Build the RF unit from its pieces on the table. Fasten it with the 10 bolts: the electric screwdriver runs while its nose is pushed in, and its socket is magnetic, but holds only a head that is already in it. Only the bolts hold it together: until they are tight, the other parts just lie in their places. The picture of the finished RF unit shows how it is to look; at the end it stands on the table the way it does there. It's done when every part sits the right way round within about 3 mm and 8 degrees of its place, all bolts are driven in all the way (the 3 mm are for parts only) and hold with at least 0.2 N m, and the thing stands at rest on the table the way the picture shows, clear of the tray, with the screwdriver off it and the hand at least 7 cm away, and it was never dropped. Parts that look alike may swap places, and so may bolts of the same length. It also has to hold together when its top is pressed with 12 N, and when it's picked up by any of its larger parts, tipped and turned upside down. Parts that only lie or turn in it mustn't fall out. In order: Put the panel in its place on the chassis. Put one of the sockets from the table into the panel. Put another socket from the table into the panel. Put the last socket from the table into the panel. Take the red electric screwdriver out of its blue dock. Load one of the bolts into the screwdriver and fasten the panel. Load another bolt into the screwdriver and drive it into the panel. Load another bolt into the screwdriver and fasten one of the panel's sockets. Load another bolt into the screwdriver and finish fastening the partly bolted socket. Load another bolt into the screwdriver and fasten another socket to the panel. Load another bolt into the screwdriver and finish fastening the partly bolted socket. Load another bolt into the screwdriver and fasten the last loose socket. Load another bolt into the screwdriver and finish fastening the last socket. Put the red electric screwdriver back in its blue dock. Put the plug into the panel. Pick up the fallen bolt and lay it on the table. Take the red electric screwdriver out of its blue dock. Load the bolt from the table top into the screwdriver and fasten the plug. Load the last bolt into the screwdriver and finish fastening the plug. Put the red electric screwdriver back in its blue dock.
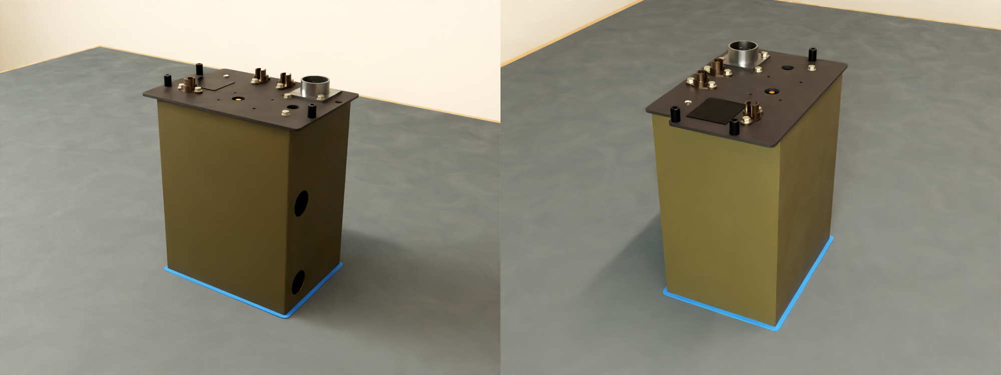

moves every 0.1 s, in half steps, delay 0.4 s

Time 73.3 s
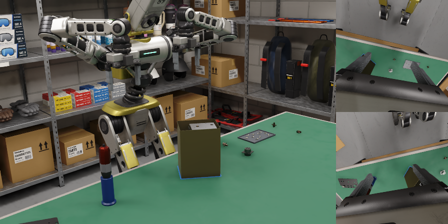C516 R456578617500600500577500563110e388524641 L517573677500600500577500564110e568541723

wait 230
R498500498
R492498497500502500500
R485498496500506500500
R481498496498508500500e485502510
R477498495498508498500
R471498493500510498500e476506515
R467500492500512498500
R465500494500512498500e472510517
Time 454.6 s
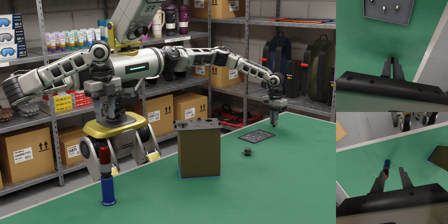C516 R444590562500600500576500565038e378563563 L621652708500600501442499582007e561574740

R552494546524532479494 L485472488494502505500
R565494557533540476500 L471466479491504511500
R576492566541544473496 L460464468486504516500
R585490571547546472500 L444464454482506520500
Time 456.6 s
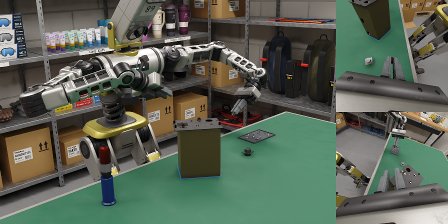C516 R496584607566550556575457451016e392573557 L565621662438559448451523584007e557568746

L426460436469502526500
L426462438468500524500
L425462442468500524500e514532466
L423462444467500524500
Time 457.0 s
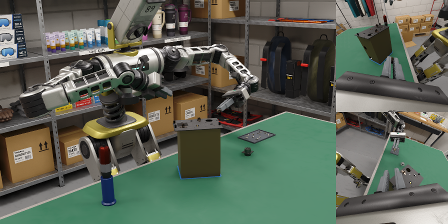C516 R496584607566550556575457451016e392573557 L545612646427529438447533578007e559571743

L425462444467498524500
L425460444469498526500
L427460446471498525500e503570441
L430464450470498524500
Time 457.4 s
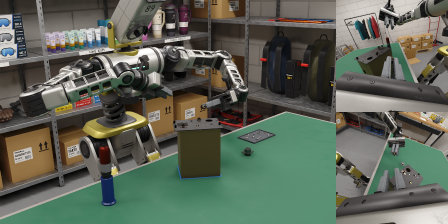C516 R496584607566550556575457451016e392573557 L529603633423500436441541570007e562578737

L434468455472498521500e481584442
R500500500 L445470460478498519500e468588449
L460476466483496514500
L475484479489498509500e471552473
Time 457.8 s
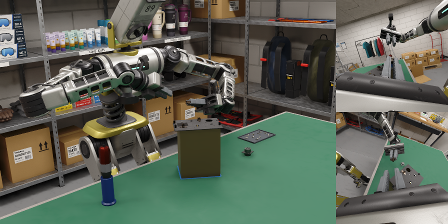C516 R496584607566550556575457451016e392573557 L515596622426474438434544561007e564592726

L487490489493498505500
hold
hold
L500500500
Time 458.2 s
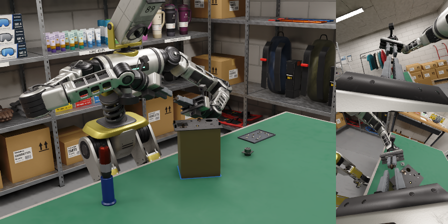C516 R496584607566550556575457451016e392573557 L502589612433453443426544551007e558609714

hold
hold
hold
hold
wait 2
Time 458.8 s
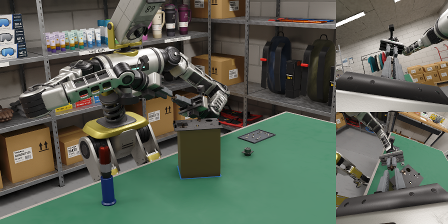C516 R496584607566550556575457451016e392573557 L501588612434451444425544550007e556613713

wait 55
R504502502500500502500
R507506505500502504500
R509510511502502504500
R512512515
R512512513
R511510509
R509506507
R507504505
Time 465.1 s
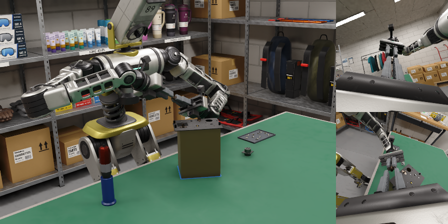C516 R497585608565551556576458450016e394573557 L501588612434451444425544550007e556613713

R505504506
R504504504
R502502502
R502502502
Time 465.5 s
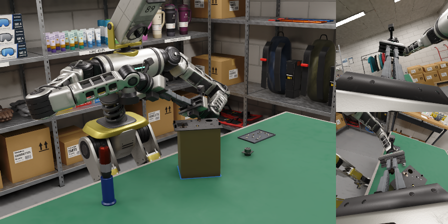C516 R500587610565551556576459450016e397574556 L501588612434451444425544550007e556613713

R502500502500500502484
hold
R500500502500500500500
hold
